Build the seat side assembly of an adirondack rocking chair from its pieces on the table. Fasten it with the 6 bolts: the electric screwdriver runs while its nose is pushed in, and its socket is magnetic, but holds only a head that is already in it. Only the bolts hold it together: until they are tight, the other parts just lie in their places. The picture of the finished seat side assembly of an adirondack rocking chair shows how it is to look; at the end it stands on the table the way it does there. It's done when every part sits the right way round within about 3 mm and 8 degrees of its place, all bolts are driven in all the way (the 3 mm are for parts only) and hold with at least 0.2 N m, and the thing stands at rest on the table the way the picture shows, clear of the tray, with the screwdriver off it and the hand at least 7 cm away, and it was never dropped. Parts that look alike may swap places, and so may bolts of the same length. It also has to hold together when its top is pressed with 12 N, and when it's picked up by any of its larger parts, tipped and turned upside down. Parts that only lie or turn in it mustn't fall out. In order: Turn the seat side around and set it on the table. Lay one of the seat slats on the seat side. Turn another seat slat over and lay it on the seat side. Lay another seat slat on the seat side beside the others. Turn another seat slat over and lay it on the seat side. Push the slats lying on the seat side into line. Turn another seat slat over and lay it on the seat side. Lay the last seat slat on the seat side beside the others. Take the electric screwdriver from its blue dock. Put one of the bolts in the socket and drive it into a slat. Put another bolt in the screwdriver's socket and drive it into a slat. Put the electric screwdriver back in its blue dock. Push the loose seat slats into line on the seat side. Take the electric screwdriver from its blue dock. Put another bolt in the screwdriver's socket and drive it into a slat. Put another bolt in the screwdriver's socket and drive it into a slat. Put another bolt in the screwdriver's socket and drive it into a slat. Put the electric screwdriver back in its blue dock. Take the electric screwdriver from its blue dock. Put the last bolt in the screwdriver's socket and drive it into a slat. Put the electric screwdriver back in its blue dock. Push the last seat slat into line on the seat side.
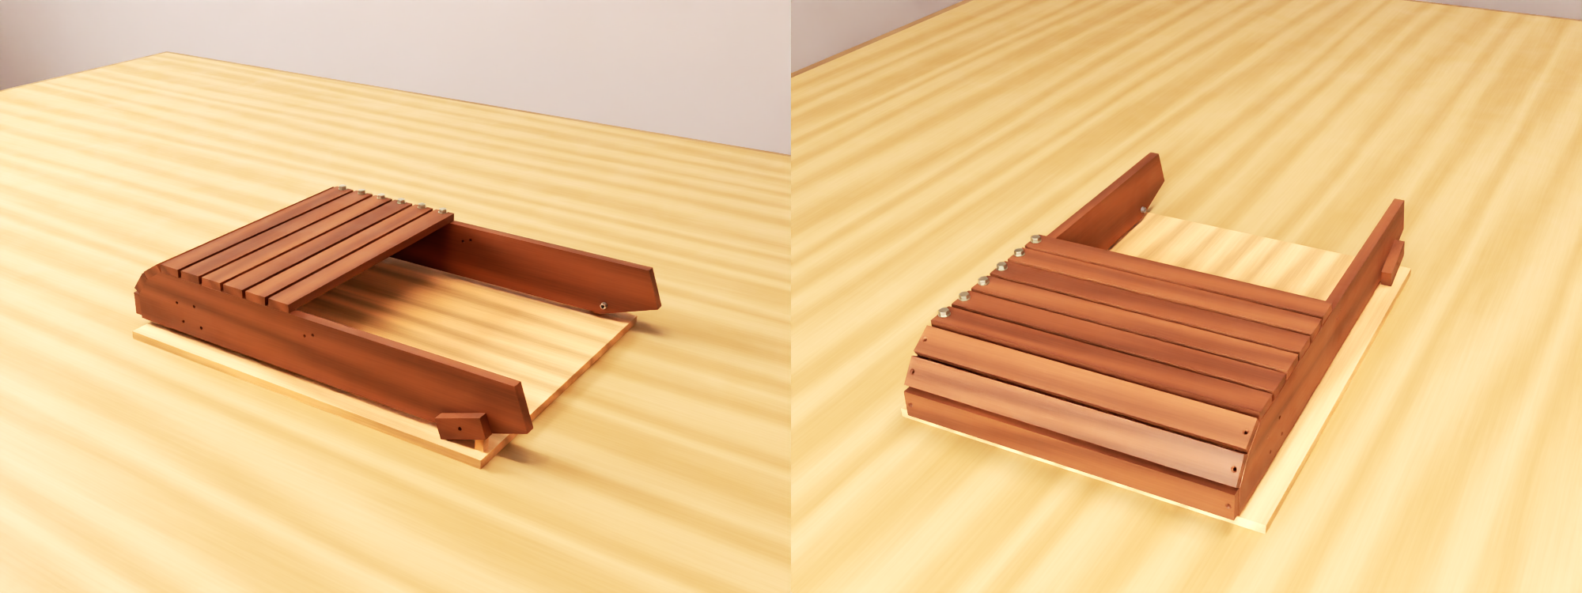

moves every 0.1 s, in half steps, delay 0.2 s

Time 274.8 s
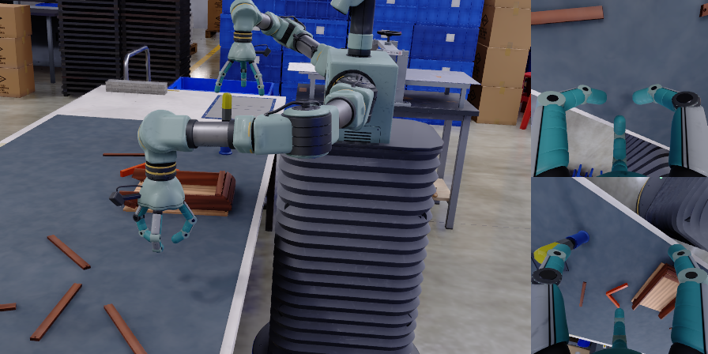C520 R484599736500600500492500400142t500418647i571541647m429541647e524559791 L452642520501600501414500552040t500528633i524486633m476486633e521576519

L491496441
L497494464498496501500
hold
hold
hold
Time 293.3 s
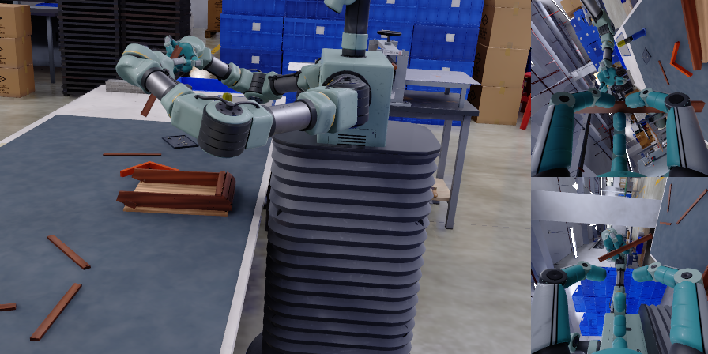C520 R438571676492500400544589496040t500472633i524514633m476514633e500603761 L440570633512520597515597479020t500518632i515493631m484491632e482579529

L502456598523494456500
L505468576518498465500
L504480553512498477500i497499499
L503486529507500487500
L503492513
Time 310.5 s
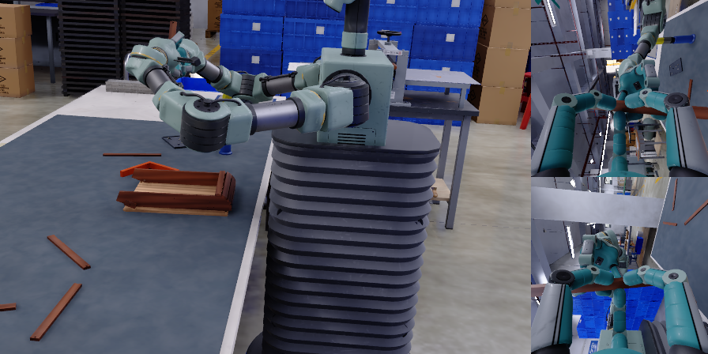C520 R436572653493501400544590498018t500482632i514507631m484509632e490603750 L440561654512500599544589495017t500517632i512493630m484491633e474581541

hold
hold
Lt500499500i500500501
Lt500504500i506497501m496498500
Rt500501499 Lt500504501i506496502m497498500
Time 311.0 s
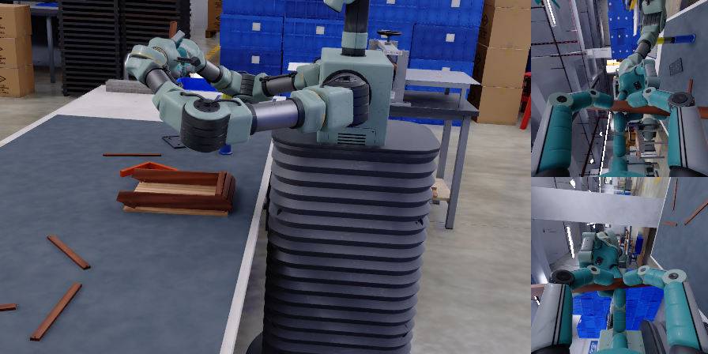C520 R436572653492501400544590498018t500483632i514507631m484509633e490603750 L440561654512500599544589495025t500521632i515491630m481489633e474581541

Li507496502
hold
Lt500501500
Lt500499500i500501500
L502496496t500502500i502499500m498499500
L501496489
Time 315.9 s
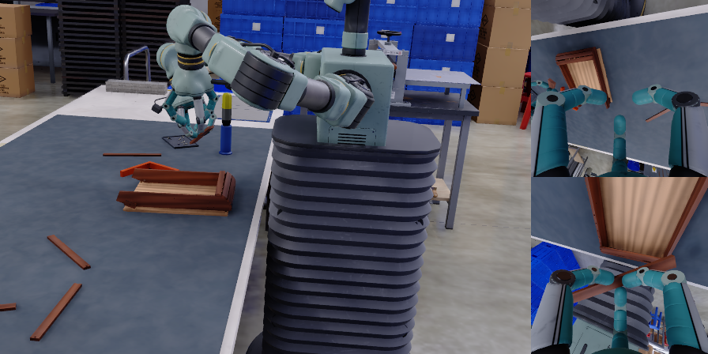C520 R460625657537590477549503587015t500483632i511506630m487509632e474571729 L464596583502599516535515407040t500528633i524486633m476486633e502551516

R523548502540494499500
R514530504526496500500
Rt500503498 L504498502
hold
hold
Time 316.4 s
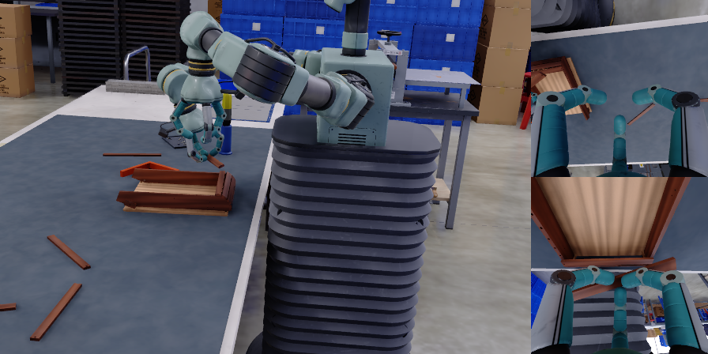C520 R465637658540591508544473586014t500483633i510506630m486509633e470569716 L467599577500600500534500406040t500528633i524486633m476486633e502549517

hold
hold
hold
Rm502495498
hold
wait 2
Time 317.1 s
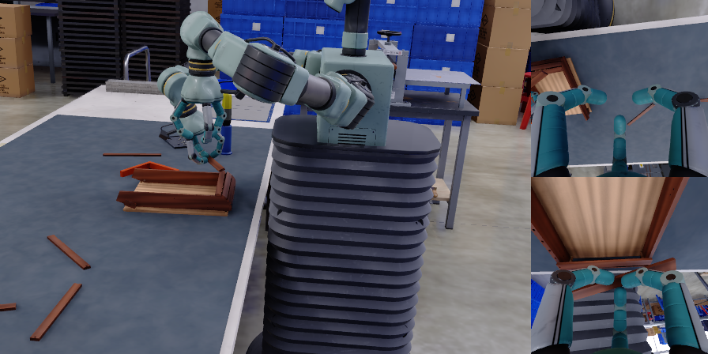C520 R465637658540591509543473586014t500483633i510506630m486509633e470569716 L467599577500600500534500406040t500528633i524486633m476486633e502549517

Rm503495497
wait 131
R503498507
R503498516500500503500
R502498532499502506500
R502496547499502508500
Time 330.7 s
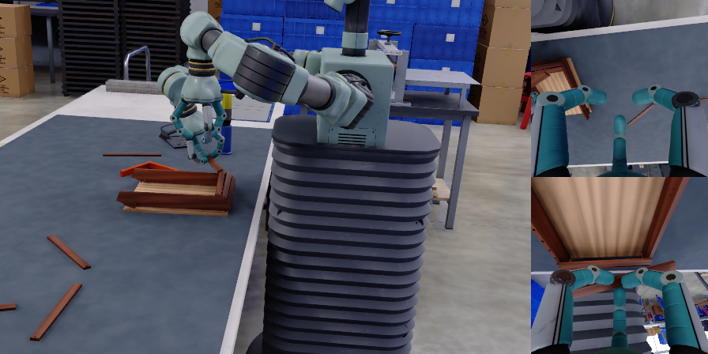C520 R465637659540591509543473586014t500483633i510506630m486509633e470569717 L467599577501600500534500406040t500528633i524486633m476486633e502549517

R502496563499504511500
R505496573499504514500
R506496580497504515500
R507496582497504515500
R507498582497504515500
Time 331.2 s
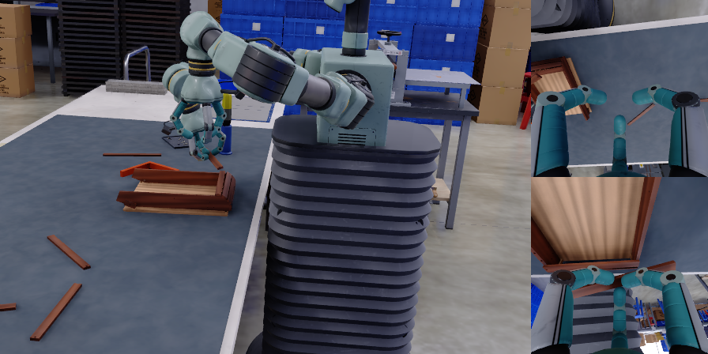C520 R465637669534594508547476585014t500483633i510506630m486509633e474568729 L467599577501600500534500406040t500528633i524486633m476486633e502549517

R509500581498504517500
R510500579500504516500
R510500579500504516500
R507500579499504514500
R504500581497506515500
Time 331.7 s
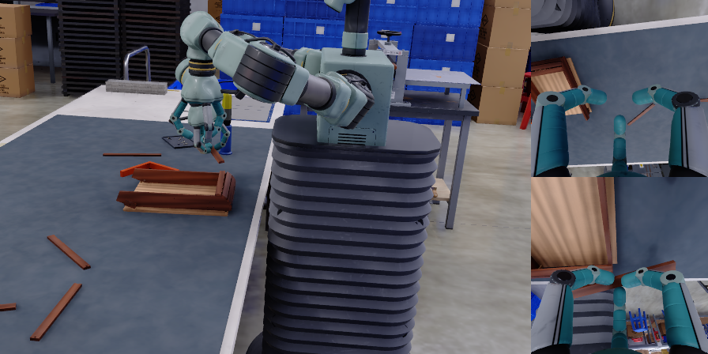C520 R466637684524597505551483584014t500483633i510506630m486509633e482566745 L467599577501600500534500406040t500528633i524486633m476486633e502549517

R503498583497504515500
R503496583497506515500
R507496582497504515500
R510496579497504515500
R513498580497504515500
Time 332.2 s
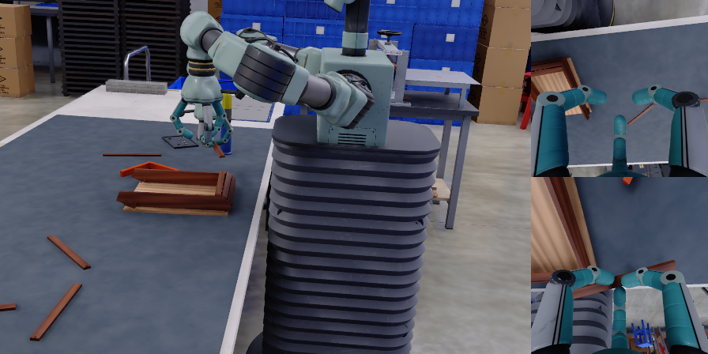C520 R466638700514599503556490583014t500483633i510506630m485509633e494566760 L467599577501600500534500406040t500528633i524486633m476486633e502549517

R512500578497504515500
R510506576499504514500
R507514572499504511500
R505528560499504508500
R505538547498502507500
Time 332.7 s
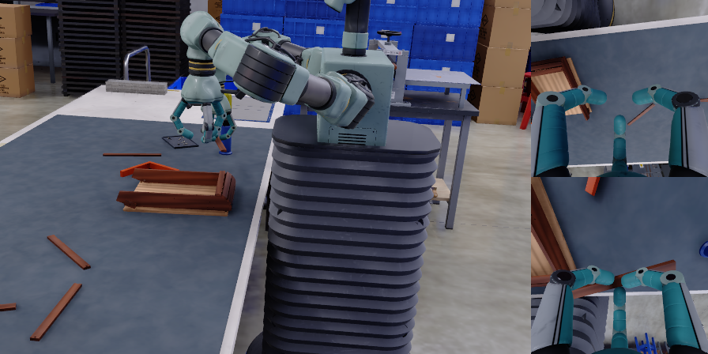C520 R467638716504600500558498581014t500483633i510506630m485509633e508567772 L467599577500600500534500406040t500528633i524486633m476486633e502549517

R503548536
R503552529500500503500
R502556524
R502558522
R501558517
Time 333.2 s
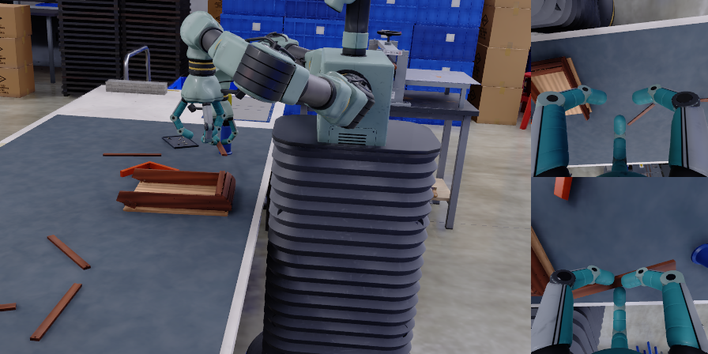C520 R467647724500600499559500580014t500483633i510506630m485509633e513573776 L467599577501600500534500406040t500528633i524486633m476486633e502549517

R499556511
R499552506
R500548500
R502542499
R502534499
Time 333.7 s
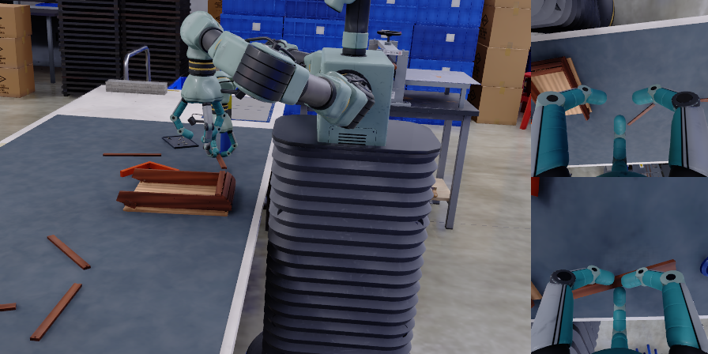C520 R467658727500600500559500580014t500483633i510506630m485509633e513578776 L467599577500600500534500406040t500528633i524486633m476486633e502549517

R504526499
R504518499
R504512499
R503506500
hold
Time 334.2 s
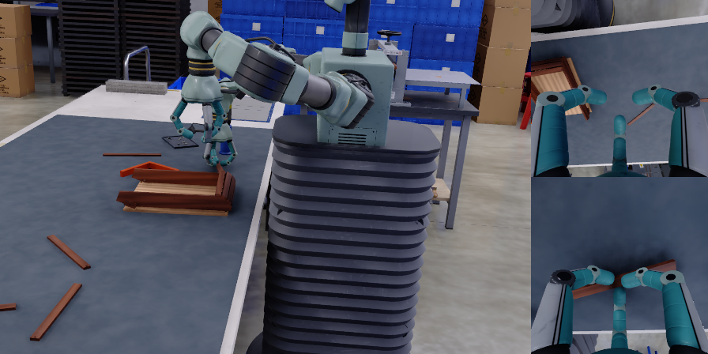C520 R467665727500600500559500580014t500483633i510506630m485509633e512581775 L467599577500600500534500406040t500528633i524486633m476486633e502549517

hold
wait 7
Rm502496498
Rt500501499m501499499
Rt500499500i501500500m499500500
Rt500498500i502501500m498501500
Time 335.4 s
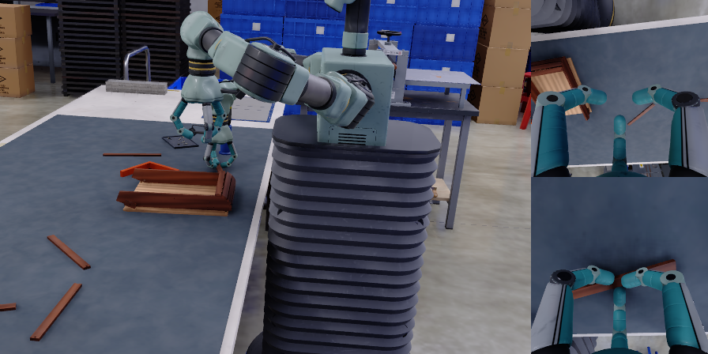C520 R467665727500600500559500580014t500483633i510506630m485509633e512582775 L467599577501600500534500406040t500528633i524486633m476486633e502549517

Rt500496500i503502500m497502500
Rt500494500i507504501m495503500
Ri507504502
Ri506504502
hold
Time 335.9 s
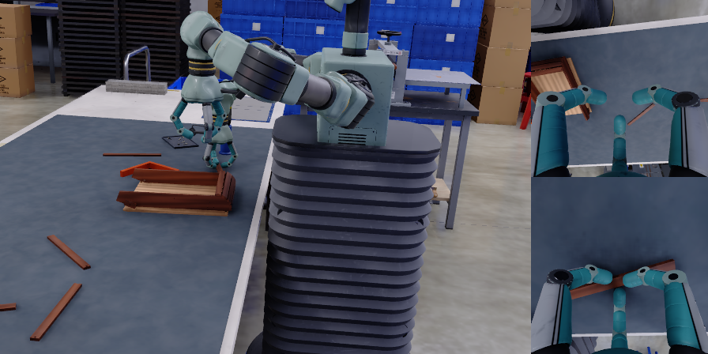C520 R467665727500600500559500580024t500478632i514508630m482511633e512582775 L467599577500600500534500406040t500528633i524486633m476486633e502549517

Ri502501501
Rt500498500i504502501m498501499
Rt500495500i508504501m495503499
Ri509505501
Ri508505501
Ri506503501
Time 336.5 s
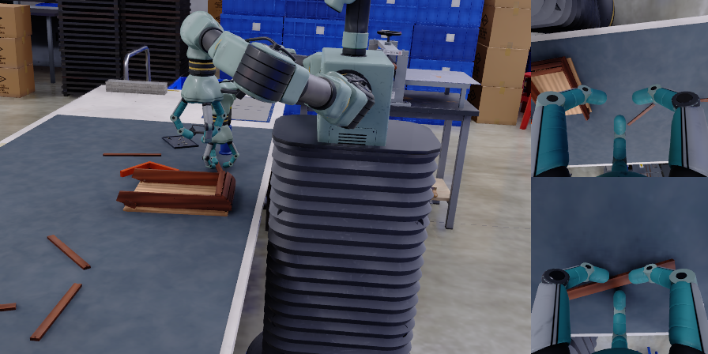C520 R467665727500600500559500580036t500473632i522513632m478513632e512581775 L467599577500600500534500406040t500528633i524486633m476486633e502549517

Ri505502501
hold
Ri502501501
hold
Ri500500501
hold
Ri499500502
hold
Ri499499502
Ri499499501
Ri498499501
hold
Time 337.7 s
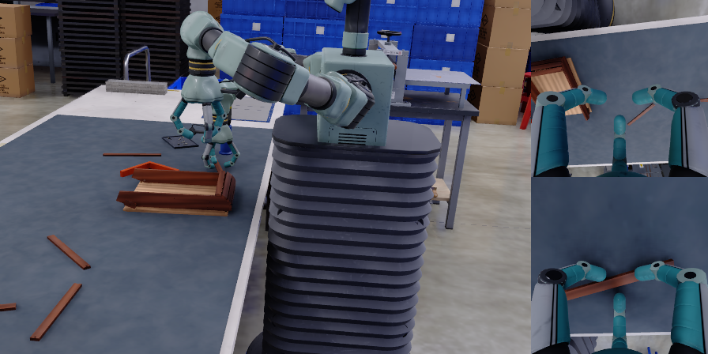C520 R467665727500600500559500580042t500471632i525515633m475515632e512581775 L467599577500600500534500406040t500528633i524486633m476486633e502549517

hold
Ri499499501
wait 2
R503496500
R504490499
R504474499500498500500
R504458499500494500500t500501500i499500500m501499500
R506434498500484500500i499500499
R511416494500474500500
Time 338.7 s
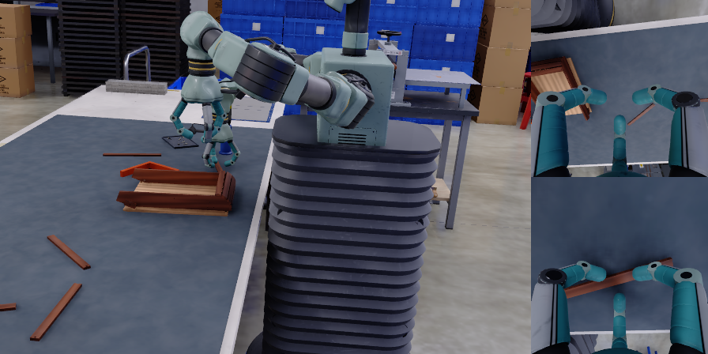C520 R467662727500600500559500581041t500471632i525514634m475514632e513580776 L467599577501600500534500406040t500528633i524486633m476486633e502549517

R517406492500464500500i500500499
R520408489500458500500
R519424492500462500500
R515440496500468500500
R512462498500480500500
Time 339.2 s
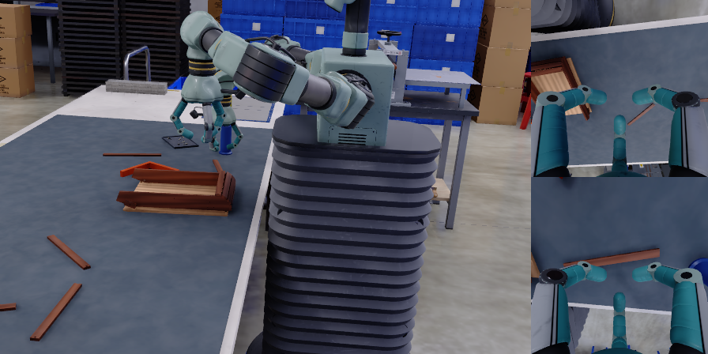C520 R470646726499600500539500592040t500472632i524514633m476514632e516572777 L467599577500600500534500406040t500528633i524486633m476486633e502549517

hold
hold
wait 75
R499504498
R494514499500498500500
R490534498e480510491
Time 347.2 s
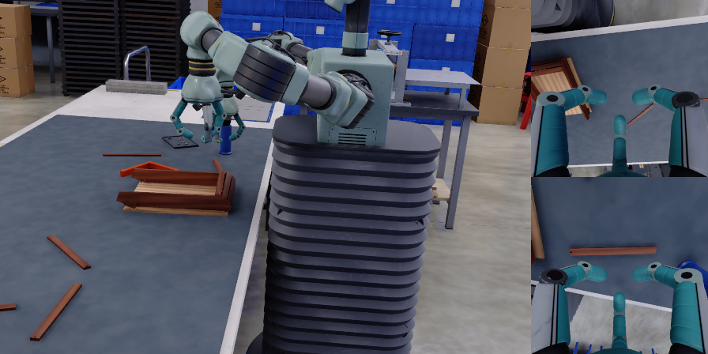C520 R471642726500600500531500595040t500472632i524514633m476514632e517569778 L467599577500600500534500406040t500528633i524486633m476486633e502549517

R485554497500496500500
R481574495500496500500
R481588495
R485588497500498500500
R490576498
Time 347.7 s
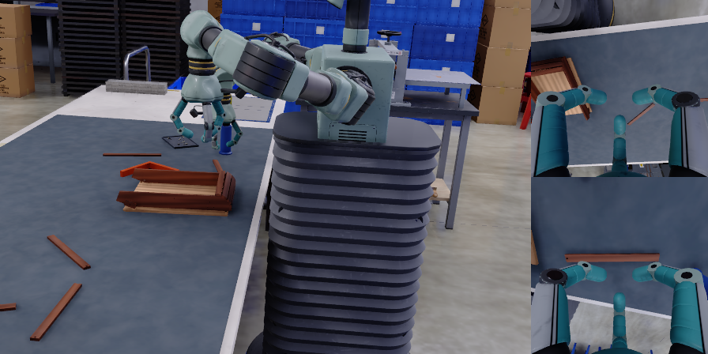C520 R468651725500600500529500596040t500472632i524514633m476514632e512574775 L467599577501600500534500406040t500528633i524486633m476486633e502548516

R497560500
R501542502
R504528502
R503518503
hold
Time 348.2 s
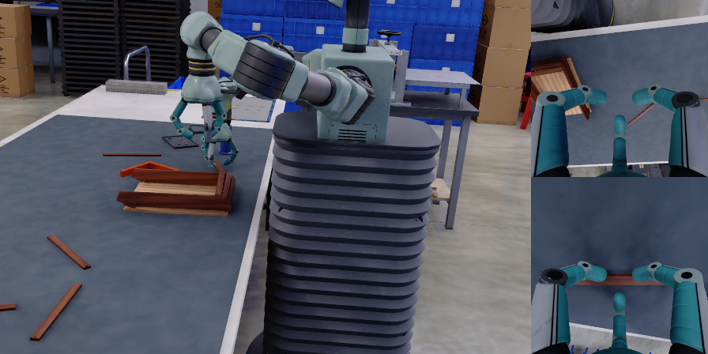C520 R466665725500600500529500596040t500472632i524514633m476514632e510580774 L467599577501600500534500406040t500528633i524486633m476486633e502548516

R501504502
hold
Rt500505500i496498500m504498500
hold
Rt500509500i492495500m508496500
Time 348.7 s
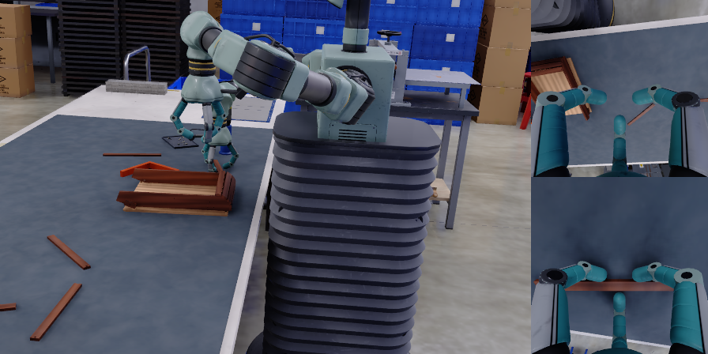C520 R466667725500600500529500596038t500473632i524514632m477513632e510581774 L467599577500600500534500406040t500528633i524486633m476486633e502548516

Rt500510500i490494500m510495500
Rt500498500i499499500m501499500
R504496499t500499499i498499498m502498498
R504496499m502498497
Rt500503499i496499498m505497498
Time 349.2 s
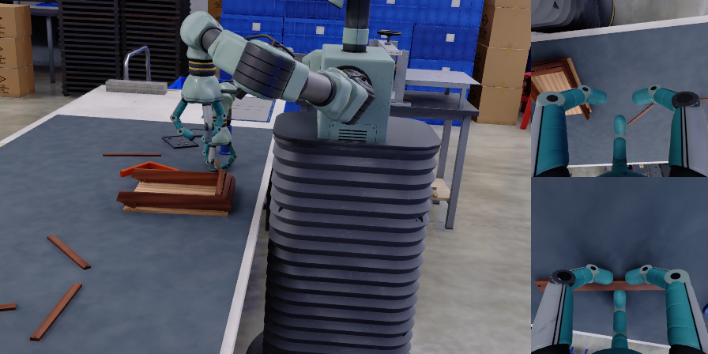C520 R466667725500600500529500596025t500479632i517509632m483510632e510581774 L467599577500600500534500406040t500528633i524486633m476486633e502548516

R502494499
Ri497499499
hold
hold
hold
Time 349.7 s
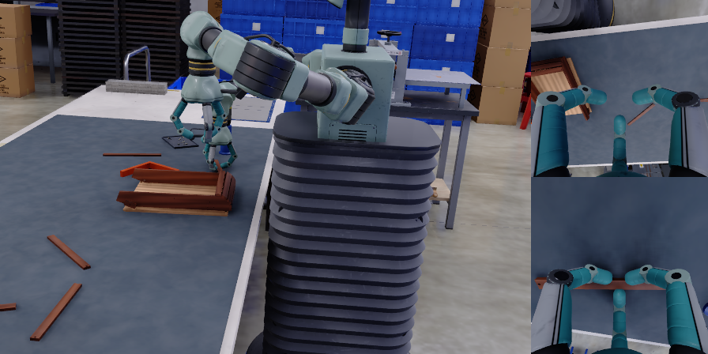C520 R467666725500600500529500596021t500480632i515508631m484509632e510581774 L467599577500600500534500406040t500528633i524486633m476486633e502548516

hold
hold
Rm503498498
hold
hold
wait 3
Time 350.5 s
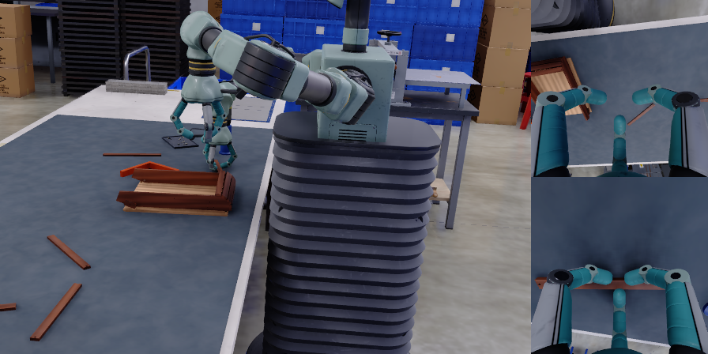C520 R467666725500600500529500596021t500481632i515508631m484509632e510581774 L467599577500600500534500406040t500528633i524486633m476486633e502548516

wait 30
R502494499
R502484499
R502466496
R501438492
R501412486
R501388479
R502378468500500497500
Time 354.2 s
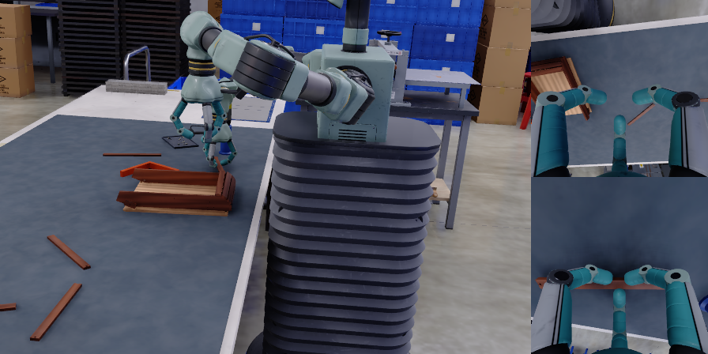C520 R466661724500600500529500596021t500481632i515508631m484509632e510577774 L467599577501600500534500406040t500528633i524486633m476486633e502548516

R501388450499502493500
R499410429500506487500
R496440403499510483500 L502498499
R497462382501512479500
R499480365501514476500
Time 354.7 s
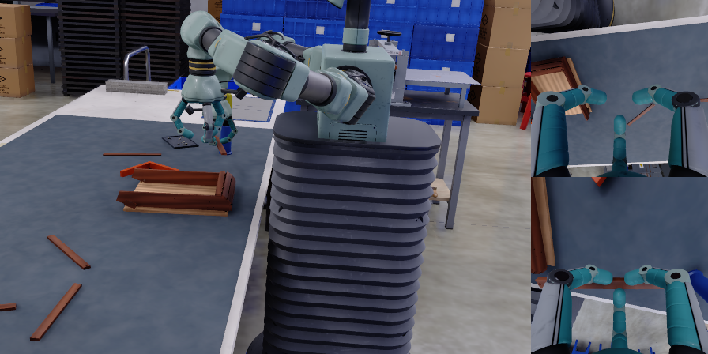C520 R466640716503600500530499595021t500481632i515508631m484509632e504567770 L467599577500600500534500406040t500528633i524486633m476486633e502548516

R498490355501514473500
R494494353501514473500
R493496354501514473500
R494496356503514475500
R496498359503514475500
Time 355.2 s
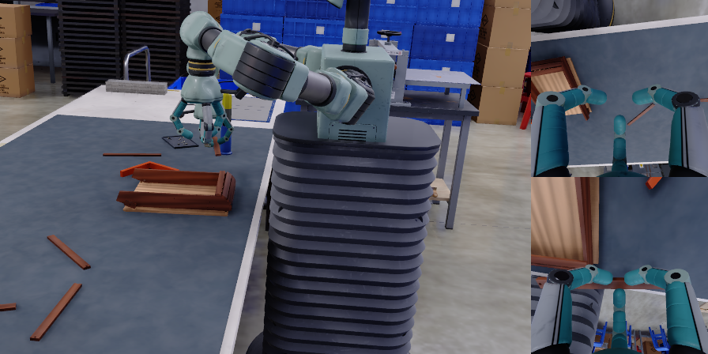C520 R466637689520598500538492592021t500481632i515507631m484509632e484568748 L467599577501600500534500406040t500528633i524486633m476486633e502548516

R497496369504514476500
R495496386502512480500
R496496413503508485500
R499496442500506490500
R502496470
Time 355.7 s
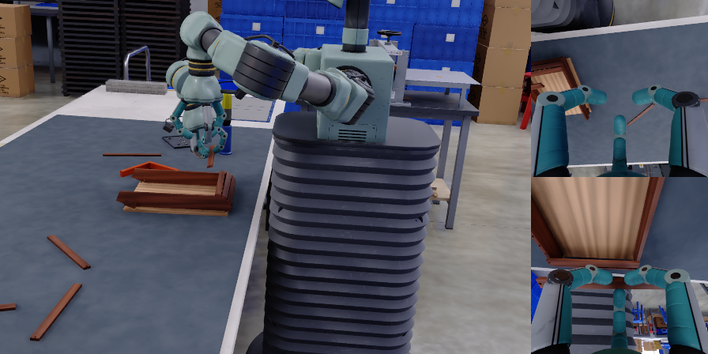C520 R465636663536593500545483588020t500481632i515507631m484509632e472571725 L467600577501600500534500406040t500528633i524486633m476486633e502548516

R503498487499502498500
hold
R503498500
hold
hold
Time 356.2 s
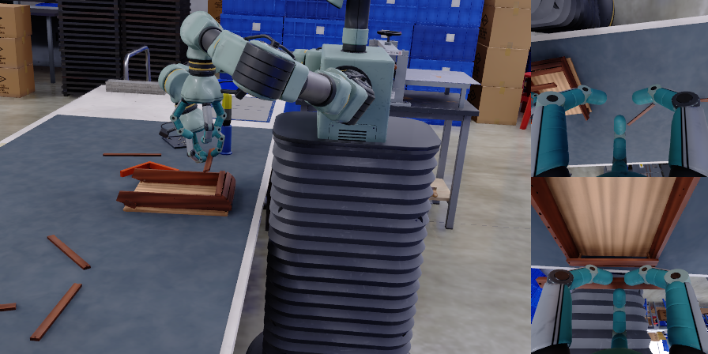C520 R465636657539592499546481587020t500481632i515507631m484509632e471572721 L467599577500600500534500406040t500528633i524486633m476486633e502548516

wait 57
R503504503
R503516503501500502500
R505536503500500503500
R508556504501500504500
R508566504
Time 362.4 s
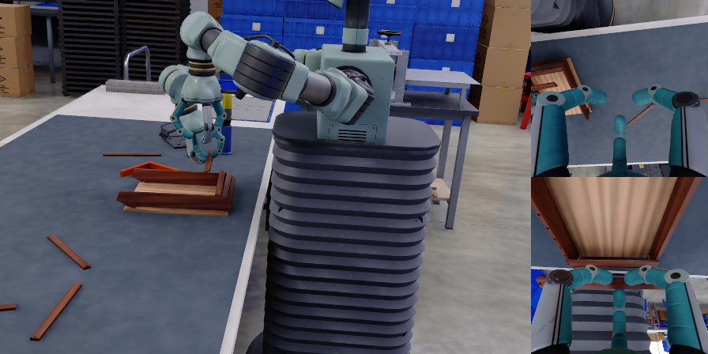C520 R465638657539592499546481587020t500481632i515507631m484509632e471573721 L467599577500600500534500406040t500528633i524486633m476486633e502548516

R505566503501500504500
R504556502
R504544502
R504528502
R504516502
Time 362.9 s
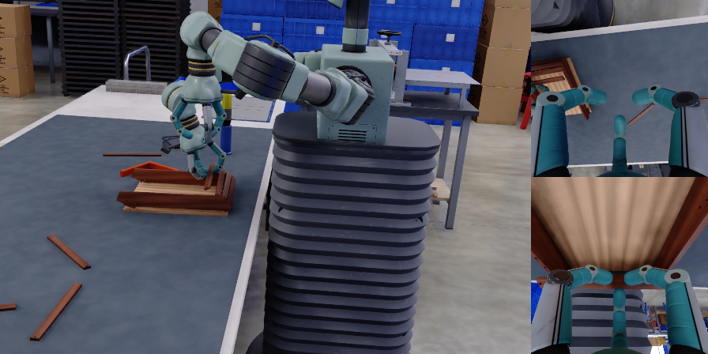C520 R466651657537593500546482587020t500481632i515507631m484509632e471581721 L467599577501600500534500406040t500528633i524486633m476486633e502548516

R503506503
hold
hold
Rt500502499i497500499m504498498
hold
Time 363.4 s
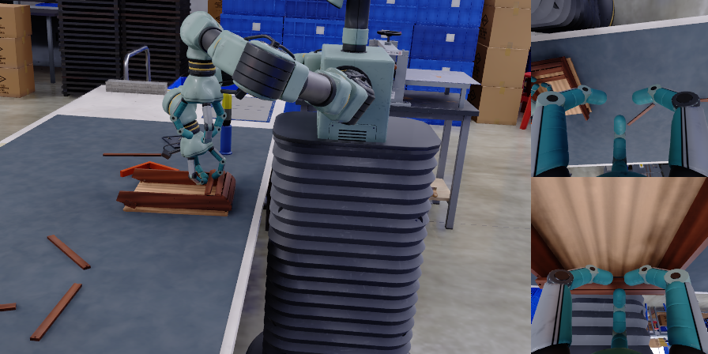C520 R466653657537593500546482587020t500481632i515507631m484509632e472582721 L467599577500600500534500406040t500528633i524486633m476486633e502548516

hold
hold
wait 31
Ri498500500m503498499
Rt500501500i499500500m501500500
Rt500499500i501501500m499501500
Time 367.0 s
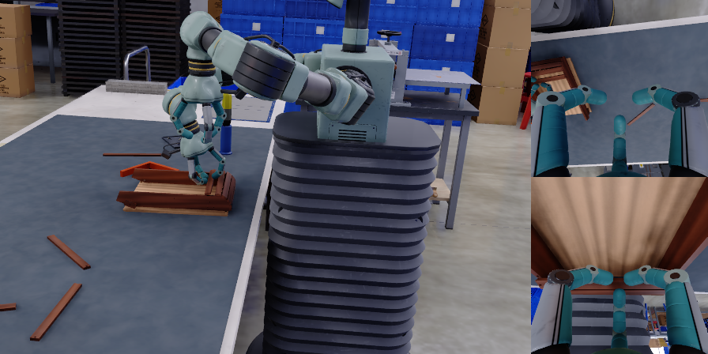C520 R466653658537593500546482587020t500482631i514507631m484509632e472582721 L467599577501600500534500406040t500528633i524486633m476486633e502548516

Rt500497500i502501500m498501500
hold
Ri502502500
Rt500496501i505504501m496502500
Rt500496501i505504501
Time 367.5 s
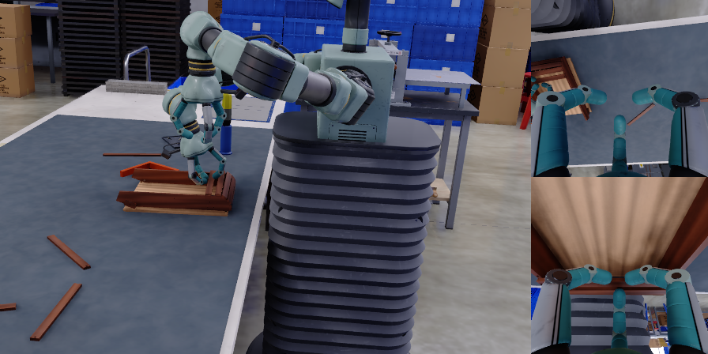C520 R466653658537593500546482587024t500479631i516508631m482510633e472582721 L467599577501600500534500406040t500528633i524486633m476486633e502548516

Rm497502500
hold
Rt500496500i504502501m497502500
Rt500497500
hold
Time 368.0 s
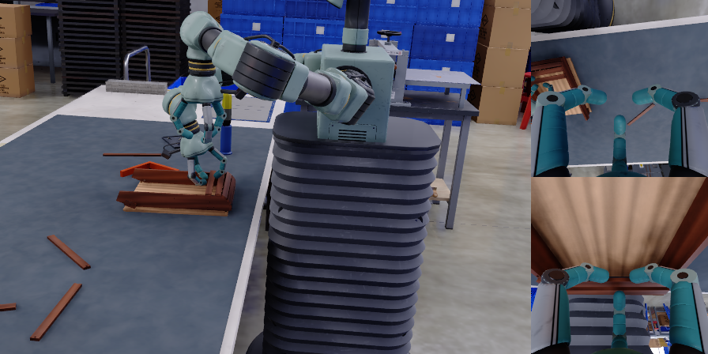C520 R466653658537593500546482587034t500475632i521512632m478513633e472582721 L467599577501600500534500406040t500528633i524486633m476486633e502548516

hold
Rt500495500i504503500m496503500
Rt500492505i511507510m489507510
R501494502t500483513i517510513m483510513
R501492502t500478513i522513512m478513512
R500488503t500479509i517510506m483509506
